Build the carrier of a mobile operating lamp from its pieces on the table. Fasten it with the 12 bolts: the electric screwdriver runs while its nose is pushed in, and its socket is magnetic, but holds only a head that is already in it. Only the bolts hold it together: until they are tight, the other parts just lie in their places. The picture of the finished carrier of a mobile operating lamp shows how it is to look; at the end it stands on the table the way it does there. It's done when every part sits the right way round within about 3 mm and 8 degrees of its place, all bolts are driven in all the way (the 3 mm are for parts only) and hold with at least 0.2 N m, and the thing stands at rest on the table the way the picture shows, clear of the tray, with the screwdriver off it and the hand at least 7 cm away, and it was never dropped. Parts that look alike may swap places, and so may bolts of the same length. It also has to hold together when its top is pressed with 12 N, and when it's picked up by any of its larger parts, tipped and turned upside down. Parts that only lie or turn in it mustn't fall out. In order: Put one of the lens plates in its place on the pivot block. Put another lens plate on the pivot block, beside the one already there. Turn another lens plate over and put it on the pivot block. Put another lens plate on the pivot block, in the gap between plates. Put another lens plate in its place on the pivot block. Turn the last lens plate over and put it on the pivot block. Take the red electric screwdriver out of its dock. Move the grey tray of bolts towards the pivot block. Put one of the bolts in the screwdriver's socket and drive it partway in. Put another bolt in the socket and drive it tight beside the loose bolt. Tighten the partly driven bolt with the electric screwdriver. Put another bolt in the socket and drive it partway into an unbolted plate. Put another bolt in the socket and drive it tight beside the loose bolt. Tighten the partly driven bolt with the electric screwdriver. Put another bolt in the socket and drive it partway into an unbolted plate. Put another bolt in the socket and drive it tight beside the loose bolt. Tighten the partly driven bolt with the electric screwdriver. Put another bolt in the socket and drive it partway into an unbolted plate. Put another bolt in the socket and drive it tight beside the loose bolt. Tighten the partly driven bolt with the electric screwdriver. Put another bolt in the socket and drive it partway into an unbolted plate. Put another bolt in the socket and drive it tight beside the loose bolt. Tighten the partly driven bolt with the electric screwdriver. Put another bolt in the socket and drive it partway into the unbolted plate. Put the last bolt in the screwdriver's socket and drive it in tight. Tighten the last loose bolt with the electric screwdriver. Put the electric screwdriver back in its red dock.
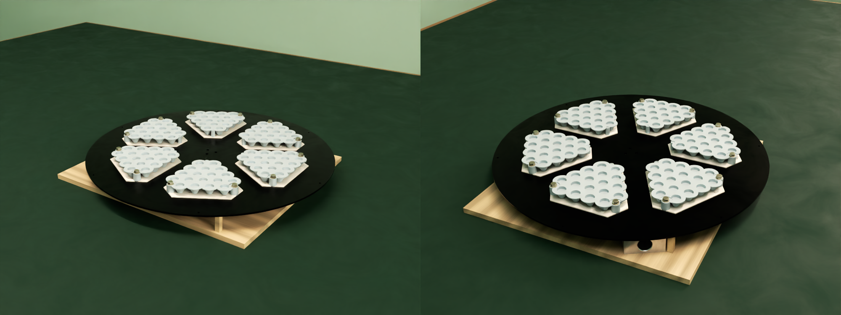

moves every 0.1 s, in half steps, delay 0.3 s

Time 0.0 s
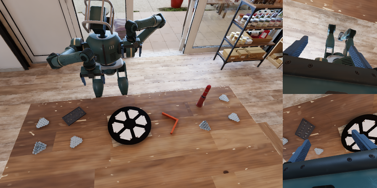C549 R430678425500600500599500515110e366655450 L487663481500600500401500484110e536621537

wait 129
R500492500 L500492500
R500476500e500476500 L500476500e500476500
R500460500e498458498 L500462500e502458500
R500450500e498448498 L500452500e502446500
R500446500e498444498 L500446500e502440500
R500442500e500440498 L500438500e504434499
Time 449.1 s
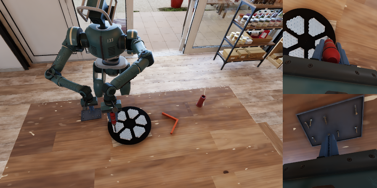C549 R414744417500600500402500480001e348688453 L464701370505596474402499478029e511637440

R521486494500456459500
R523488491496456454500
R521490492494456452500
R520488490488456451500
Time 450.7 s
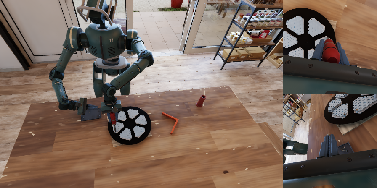C549 R429725411591537519510525404001e344703467 L464701370505596474402499478029e511637440

R502496498489498488500
R502498498497500495500
hold
hold
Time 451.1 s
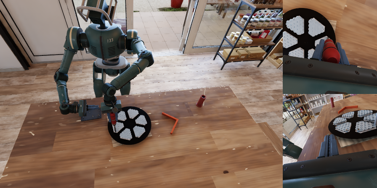C549 R431722410597515521521502402001e350708468 L464701370505596474402499478029e510637440

hold
hold
hold
hold
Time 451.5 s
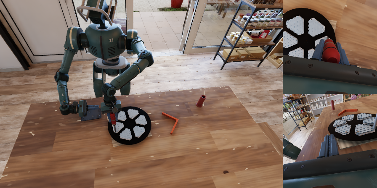C549 R432722410597513521521500402001e351708469 L464701370505596474402500478029e510637440

L500504500
L500498500
L500498500502494500500
L500500500502490500500
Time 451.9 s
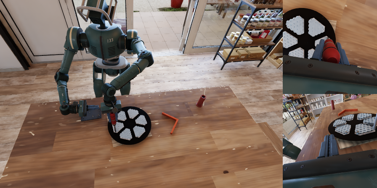C549 R432722410597513521521500402001e351708469 L464701370505596474402500478029e510637440

L500496502
L500492502500498500500
L502488502
L502486502
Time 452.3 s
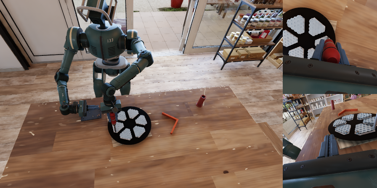C549 R432722410597513521521501402001e351708469 L464700369506596474403500475029e509637440

L500488502
hold
hold
hold
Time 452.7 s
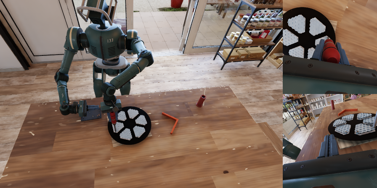C549 R432722410597513521521501402001e351708469 L464699370507597475404500474029e510636440

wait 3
L500496502
L497492505
L493490514
L489490525500502500500
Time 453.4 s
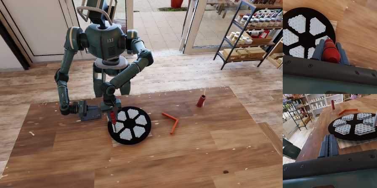C549 R432722410597513521521501402001e351708469 L464698370507597475404500474029e510636440

L487492533500504500500
L484494542500504500500
L483496546500504500500
L485498544500504500500
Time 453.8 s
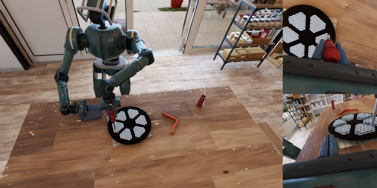C549 R432722410597513521521501402001e351708469 L462697374507596475403500474029e511634441

L487502537
L490506531502502500500
L495504517
L499502506
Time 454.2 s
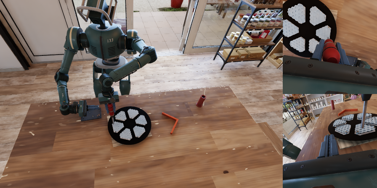C549 R432722410597513521521501402001e351708469 L459696383506596474403500477029e515631442

hold
hold
hold
hold
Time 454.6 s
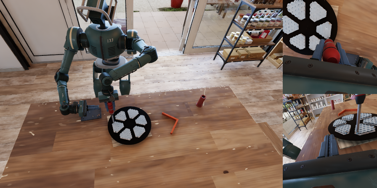C549 R432722410597513521521501402001e351708469 L458698386506597475402500478029e516631443

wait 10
L500502500
L500506498
L500506498
L500502500
L500502502
L502502502e502494502
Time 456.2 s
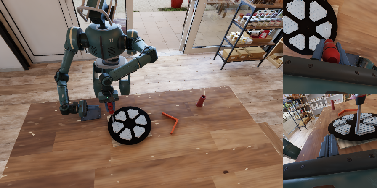C549 R432722410597513521521501402001e351708469 L458698386506597475402500478029e516632443

Re505504503
L502504500500500500500
hold
hold
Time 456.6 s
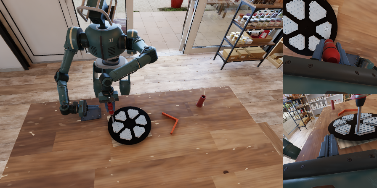C549 R432722410597513521521501402001e351708469 L458699386506597474402500478029e516631443

hold
hold
hold
hold
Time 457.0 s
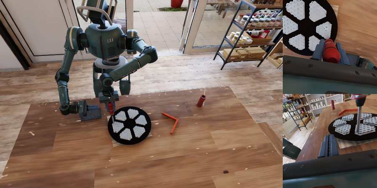C549 R432722410597513521521500402001e352709469 L458699386505597474402500478029e516631443

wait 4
L500502500
L500502498
L501502496
L501502496
hold
hold
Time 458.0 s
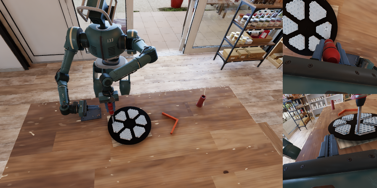C549 R432722410597513521521501402001e352709469 L458699386506597475402500478029e516631443

L500502500
L500502502
L500506502
L500510502
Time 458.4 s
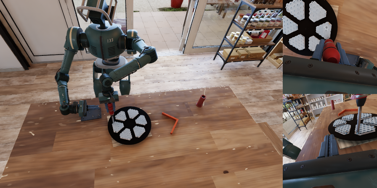C549 R432722410597513521521501402001e352709469 L458699386506597475402500478029e516632443

L502510502
L502510500
L502510500
L502508500
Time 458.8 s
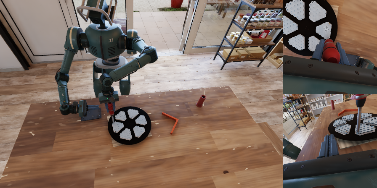C549 R432722410597513521521500402001e352709469 L458700386506596474402500478029e516632443

L502510500
hold
hold
hold
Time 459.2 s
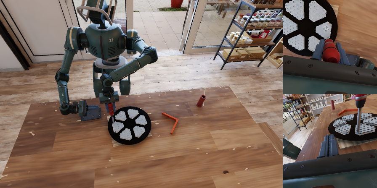C549 R432722410597513521521500402001e352709469 L458700386505596474402499478029e516632443

L500508500
hold
hold
L502508500
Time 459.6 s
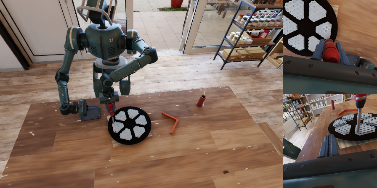C549 R432722410597513521521500402001e352709469 L459700386505596474402499478029e516632443

hold
L504508499
hold
L502510500
